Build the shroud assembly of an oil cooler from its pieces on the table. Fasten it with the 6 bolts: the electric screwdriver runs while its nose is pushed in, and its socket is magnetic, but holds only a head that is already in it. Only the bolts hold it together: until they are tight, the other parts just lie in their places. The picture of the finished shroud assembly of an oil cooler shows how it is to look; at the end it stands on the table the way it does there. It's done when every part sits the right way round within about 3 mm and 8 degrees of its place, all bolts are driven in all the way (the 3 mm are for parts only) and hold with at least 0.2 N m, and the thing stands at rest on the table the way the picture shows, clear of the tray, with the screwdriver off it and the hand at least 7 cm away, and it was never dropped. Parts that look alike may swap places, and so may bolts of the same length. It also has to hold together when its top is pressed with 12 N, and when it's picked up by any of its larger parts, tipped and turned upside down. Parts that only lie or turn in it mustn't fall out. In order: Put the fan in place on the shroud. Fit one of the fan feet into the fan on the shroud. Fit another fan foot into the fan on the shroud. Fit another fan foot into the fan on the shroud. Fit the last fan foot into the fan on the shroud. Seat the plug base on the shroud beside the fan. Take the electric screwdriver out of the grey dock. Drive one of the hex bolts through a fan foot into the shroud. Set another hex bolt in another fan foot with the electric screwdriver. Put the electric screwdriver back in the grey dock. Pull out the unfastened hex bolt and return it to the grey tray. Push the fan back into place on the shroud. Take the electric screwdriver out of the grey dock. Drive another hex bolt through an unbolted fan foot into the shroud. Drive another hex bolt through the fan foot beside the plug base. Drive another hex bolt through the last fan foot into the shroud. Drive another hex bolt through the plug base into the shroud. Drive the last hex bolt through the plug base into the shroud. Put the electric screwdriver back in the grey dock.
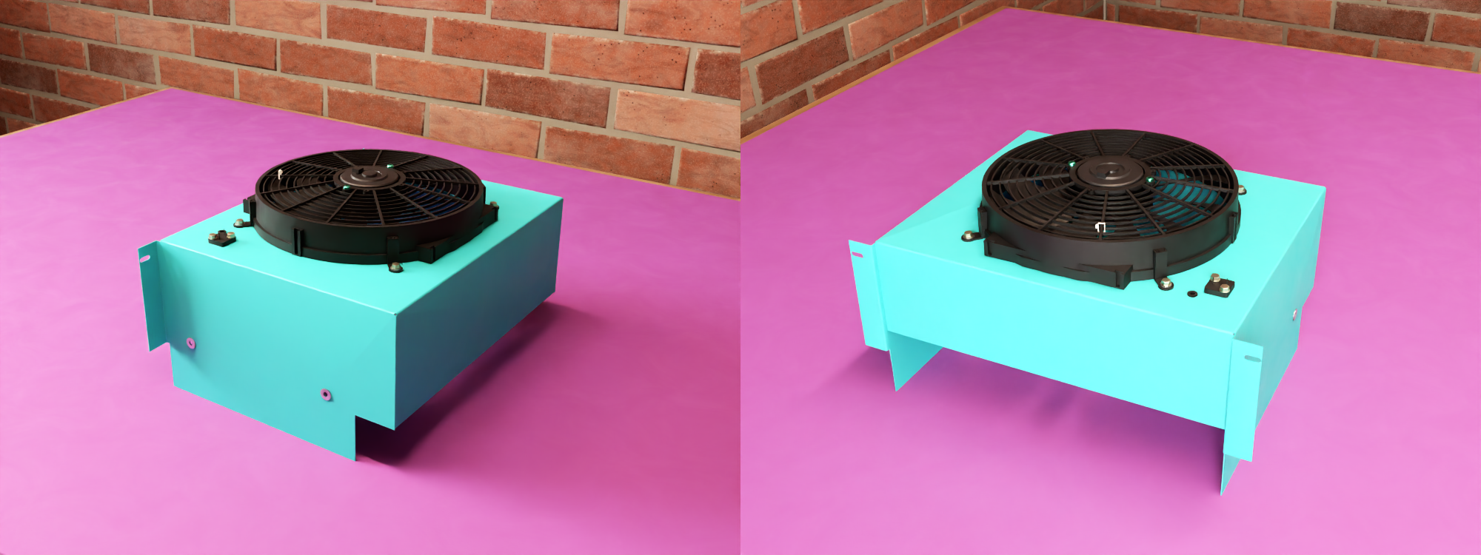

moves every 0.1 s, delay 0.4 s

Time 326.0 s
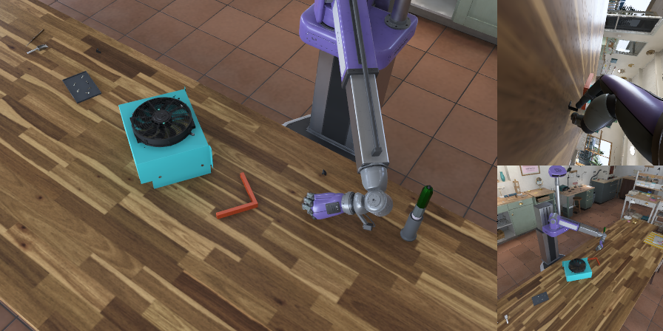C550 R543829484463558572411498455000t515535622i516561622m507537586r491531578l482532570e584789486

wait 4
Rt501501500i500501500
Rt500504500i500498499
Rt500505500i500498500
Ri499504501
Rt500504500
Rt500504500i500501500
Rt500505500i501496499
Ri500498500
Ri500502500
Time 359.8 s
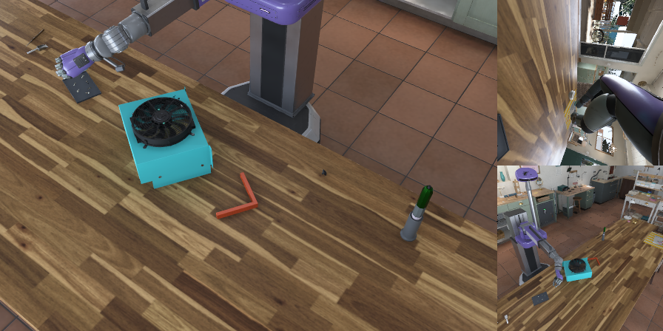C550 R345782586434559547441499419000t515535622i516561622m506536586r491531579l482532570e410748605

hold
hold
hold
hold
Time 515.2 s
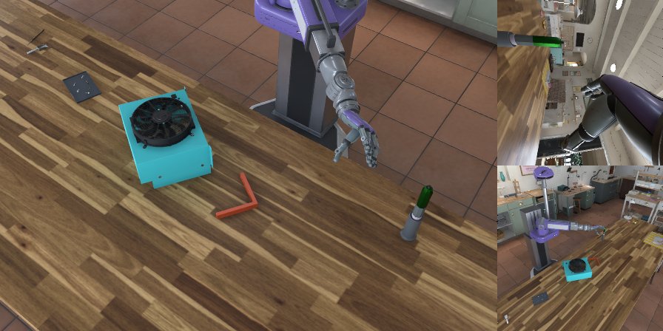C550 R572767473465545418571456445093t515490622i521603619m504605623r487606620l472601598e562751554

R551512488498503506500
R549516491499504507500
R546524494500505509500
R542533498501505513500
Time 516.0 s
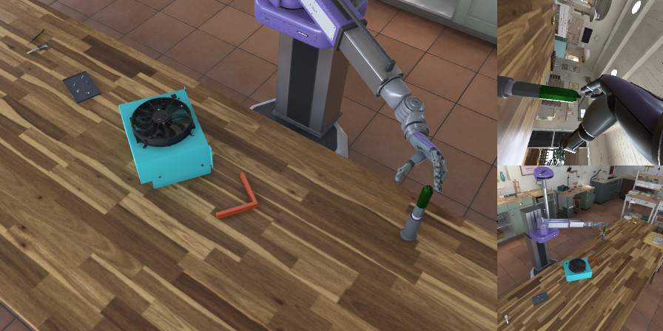C550 R613779463447531421573469439093t515490622i521603619m504605623r487606620l472601598e606764541

R507528504504506516500
R502518502503505513500
R500509501502503508500
hold
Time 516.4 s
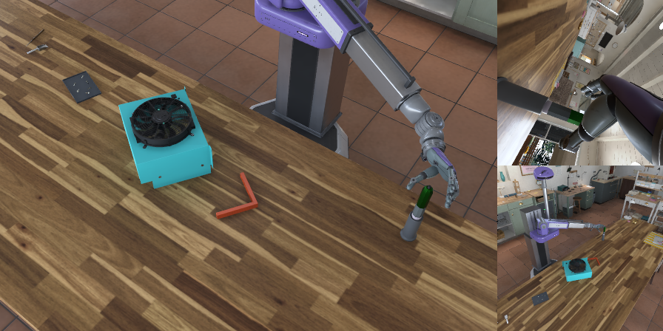C550 R622797466435520427573492432093t515490622i521603619m504605623r487606620l472601598e620779541

hold
R499498500500500500500
hold
R499499500
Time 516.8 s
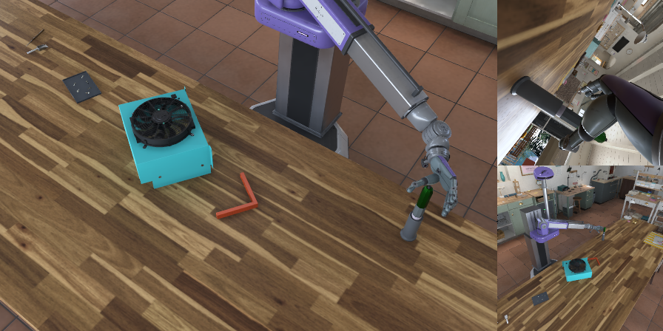C550 R622802466429513431570504429093t515490622i521603619m504605623r487606620l472601598e624783540

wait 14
R494499496
R487499490500501500500
R481499483
R477499479
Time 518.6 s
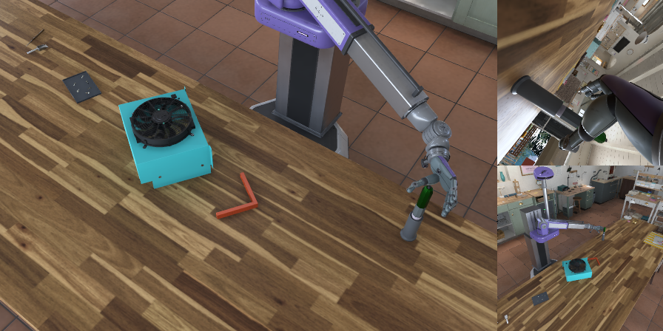C550 R622802466429513431570504429093t515490622i521603619m504605623r487606620l472601598e624783540

R475499478
R476499479
R481499483500501500500
R487499488
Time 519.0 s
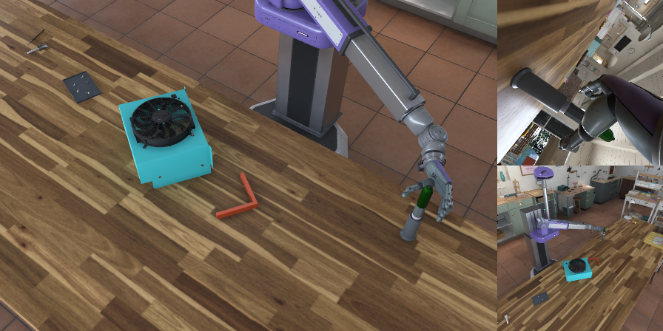C550 R615802459428513431569504428093t515490622i521603619m504605623r487606620l472601598e619783534

R490499492
R492499494
R494499496
hold
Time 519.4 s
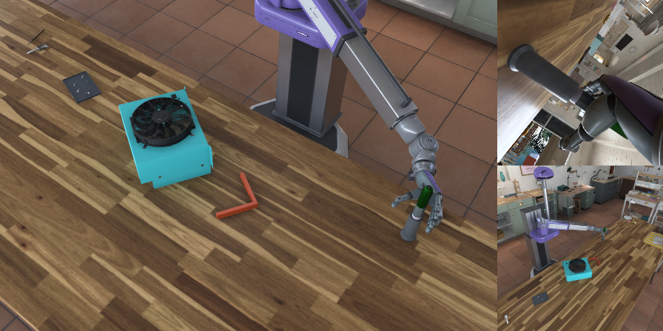C550 R607802452428513432569504428093t515490622i521603619m504605623r487606620l472601598e613784527

hold
hold
hold
hold
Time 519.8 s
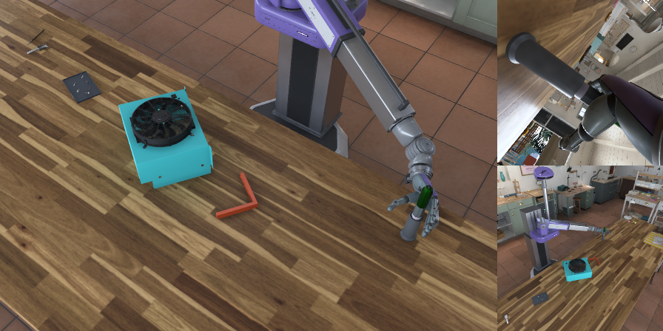C550 R605802450428513432569504428093t515490622i521603619m504605623r487606620l472601598e611784525

Rt501503501i500495502m500499500
Rt506516503i501473502m500485501r500496501l500499501
Rt513544499i500445488m501450490r500466501l501485506
Rt514560487i498439460m502435469r503431479l505450501
Rt512550483i497458454m502445453r504432455l508435479
Rt506533482m501474466r504459454l508448465
Rt502515490i499496488r502487471l504476466
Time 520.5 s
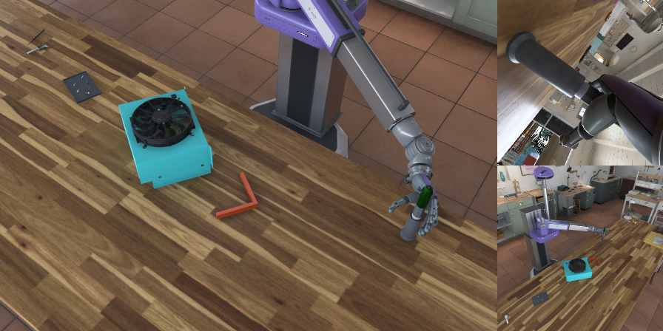C550 R605802450428513432569504428055t522508625i522573621m504584624r487595622l472597601e611784526

Rt500512493i500497492m500498491l503493480
Rt498506496i500497491l502500492
Rt498509494i500496490r500499497l502500493
R500498500500500501500t499506496i500497490m500499498r500499497l502500493
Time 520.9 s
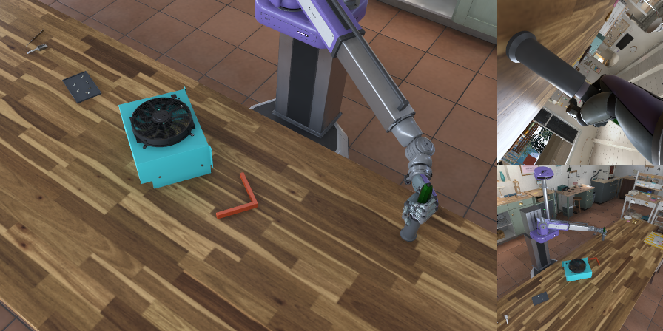C550 R605802450428513432569504428000t535555609i519535584m506531580r491527576l480530574e610784525

R499498499501499502500t499506496i500497490
R498498498501499503500t499503498i500497490r500500498l503499493
R497498497501500503500t499503498i500498489l503499492
R497498497501500502500i500498490l503499492
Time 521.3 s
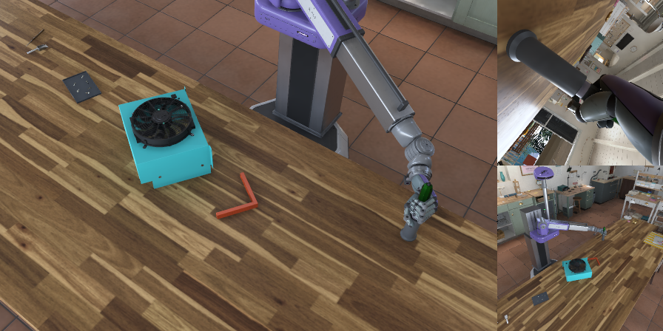C550 R604802449428513432569505427000t535561605i519534579m506529575r492526572l480530568e610784525

Ri501498491r499500499l502500491
hold
Ri500499497
Ri500499500r500501499l502500491
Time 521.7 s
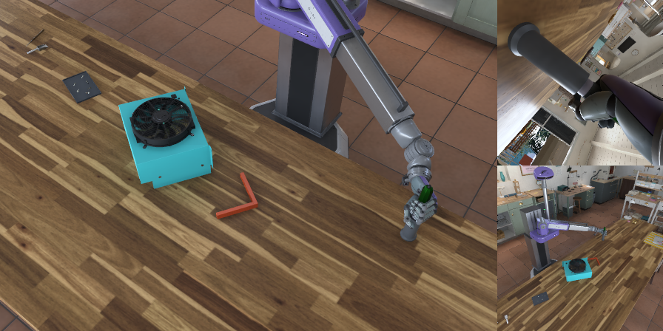C550 R604802448428511432569509428000t535563603i519532573m506529574r492525570l482529566e610783524

hold
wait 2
R499496501
R499491501l502501491
R499484501
